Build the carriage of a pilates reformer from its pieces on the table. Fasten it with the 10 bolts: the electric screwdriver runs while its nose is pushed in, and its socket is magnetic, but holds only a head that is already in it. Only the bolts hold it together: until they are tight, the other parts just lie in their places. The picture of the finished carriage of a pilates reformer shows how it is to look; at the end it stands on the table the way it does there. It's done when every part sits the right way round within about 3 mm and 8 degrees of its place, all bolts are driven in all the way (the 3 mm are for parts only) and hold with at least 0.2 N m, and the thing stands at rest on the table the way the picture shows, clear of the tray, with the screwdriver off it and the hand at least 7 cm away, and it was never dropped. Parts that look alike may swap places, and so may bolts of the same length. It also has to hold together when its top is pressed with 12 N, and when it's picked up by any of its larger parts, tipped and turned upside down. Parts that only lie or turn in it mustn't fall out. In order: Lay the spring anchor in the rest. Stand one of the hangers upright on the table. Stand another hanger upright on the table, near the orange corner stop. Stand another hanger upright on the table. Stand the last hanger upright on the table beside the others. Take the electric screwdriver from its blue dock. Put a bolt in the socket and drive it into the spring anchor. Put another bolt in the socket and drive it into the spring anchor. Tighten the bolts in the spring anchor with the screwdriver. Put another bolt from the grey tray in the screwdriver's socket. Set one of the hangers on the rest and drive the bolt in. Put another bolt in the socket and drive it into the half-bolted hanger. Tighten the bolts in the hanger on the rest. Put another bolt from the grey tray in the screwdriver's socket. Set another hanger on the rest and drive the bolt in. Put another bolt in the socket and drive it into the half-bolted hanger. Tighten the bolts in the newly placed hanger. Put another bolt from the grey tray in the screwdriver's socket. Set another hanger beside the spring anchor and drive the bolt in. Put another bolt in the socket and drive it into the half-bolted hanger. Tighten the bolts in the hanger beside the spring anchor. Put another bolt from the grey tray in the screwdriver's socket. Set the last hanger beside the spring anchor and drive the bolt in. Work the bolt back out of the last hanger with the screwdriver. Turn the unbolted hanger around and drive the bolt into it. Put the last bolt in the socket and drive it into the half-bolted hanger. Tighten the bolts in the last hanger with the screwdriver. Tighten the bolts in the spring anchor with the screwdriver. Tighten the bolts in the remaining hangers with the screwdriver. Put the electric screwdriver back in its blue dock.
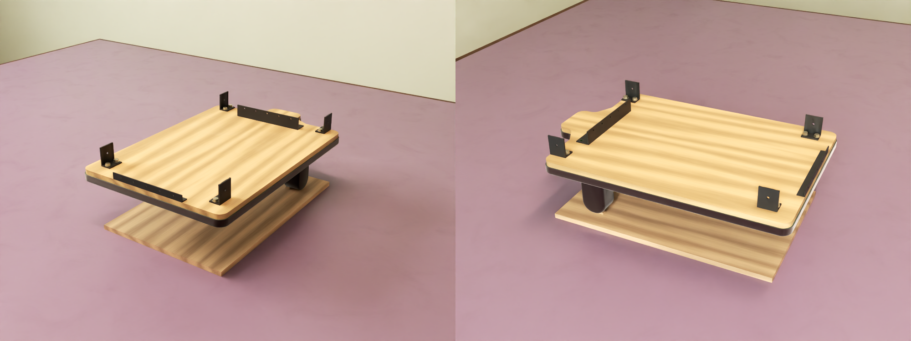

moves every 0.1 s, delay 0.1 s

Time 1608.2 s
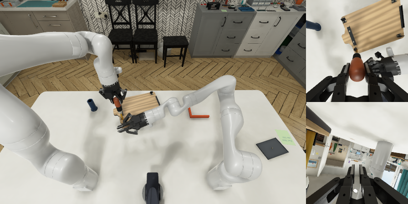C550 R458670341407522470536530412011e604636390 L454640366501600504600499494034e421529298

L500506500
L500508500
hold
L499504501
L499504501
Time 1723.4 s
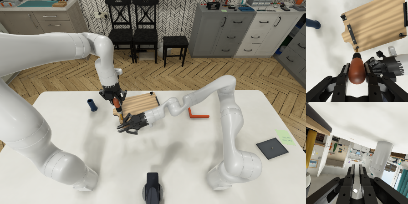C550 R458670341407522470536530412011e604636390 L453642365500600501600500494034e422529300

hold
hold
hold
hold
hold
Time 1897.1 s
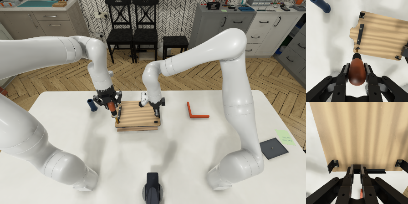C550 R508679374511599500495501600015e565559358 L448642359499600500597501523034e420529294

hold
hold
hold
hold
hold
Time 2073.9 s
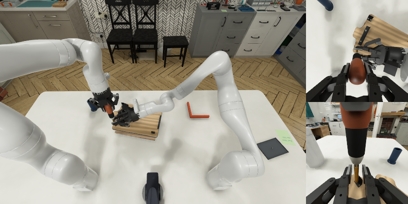C550 R446671356406530482481500598026e578596384 L445642355500600501597500523034e418528289

R500499500500507500500
R500500499500508500500
R500501501500509500500
R499500500500510500500
R499500501501511500500
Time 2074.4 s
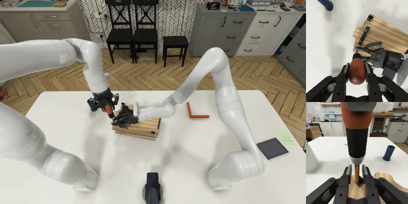C550 R447671356405530494494500600026e570589381 L445642355499600501597500523034e418528289

R499500499501512500500
R500500500500514500500
R500500500500515500500
R499500500500515500500
R499500499500515500500
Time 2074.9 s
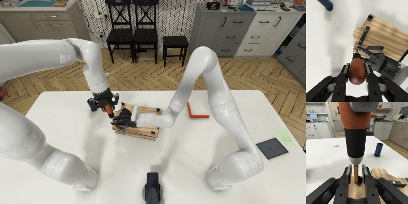C550 R447671356406530517518500598026e555583374 L445642355500600501597500523034e418528289

R499500499500516500500
R499500499500516500500
R499500499500517500500
R499500499500517500500
R498500498500517500500
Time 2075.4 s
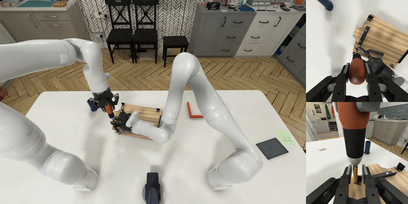C550 R447671356415531542544500590026e535584365 L445642355500600501597500523034e419528289

R498499499500518501500e461512477
R498499498500518501500
R498500498500518500500
R498500498501518500500
R498500498500519501500e469514476
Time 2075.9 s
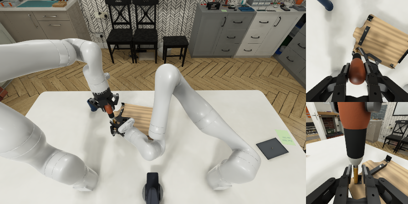C550 R447671355432531566570499572026e517588354 L445642355500600501597500523034e418528289

R498500498500518501500
R498500499500515500500
R498500499500511500500e485502482
hold
R499499499500502501500
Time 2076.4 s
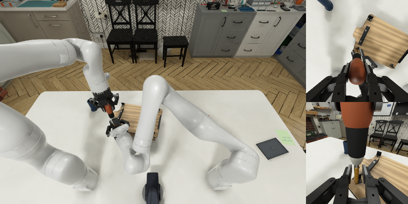C550 R446671355451531581585499552026e505593343 L445642355500600500597500523034e419528289

hold
hold
hold
hold
hold
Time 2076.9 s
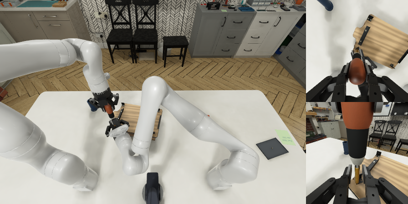C550 R446671355451530582586499551026e504593342 L445642355499600501597500523034e418528289

hold
hold
hold
hold
hold
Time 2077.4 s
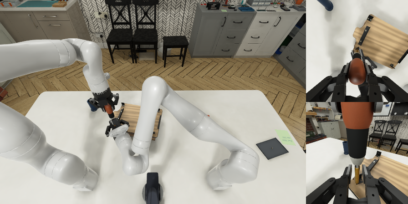C550 R446671355451530582586499551026e504593342 L445642355500600501597500523034e418528289

hold
hold
hold
hold
hold
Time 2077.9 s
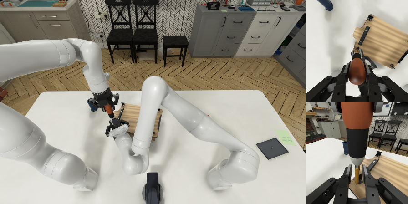C550 R446671355451530582586499551026e504593342 L445642355500600501597500523034e418528289

hold
hold
R500500500500500500474
hold
hold
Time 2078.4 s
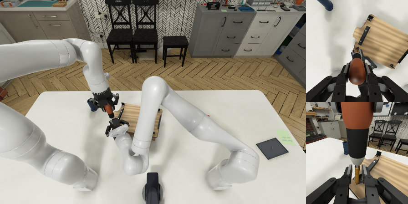C550 R446671355451530582586499551014e504593342 L445642355500600501597500523034e418528289

hold
hold
R500500500500497500500
R500500500500493500500
R500499501500488500500
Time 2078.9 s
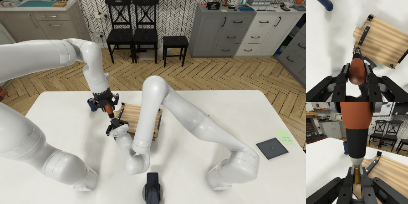C550 R446671355450530581585500552010e505592342 L445642355500600501597500523034e418528289

R500499501500485500500
R500499501500483499500
R500499501500483499500
R500499500500483499500
R501499500500484499500e531492524
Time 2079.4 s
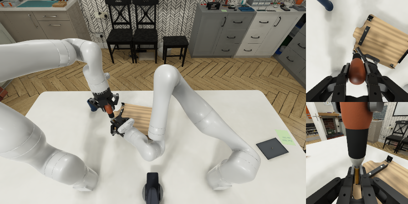C550 R446671355427530562565500576010e516587352 L445642355499600501597500523034e418528289

R501499500500484500500
R501500500500484500500
R501500500501485499500
R501500500500485499500
R501500500500485499500
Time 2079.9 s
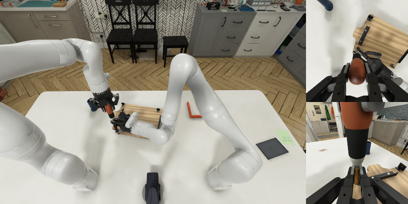C550 R446671355412530538540500592010e533583364 L445642355500600501597500523034e418528289

R501500500501485499500
R501500500500486500500
R500500501500486500500
R500500501500486500500
R501500501501487500500
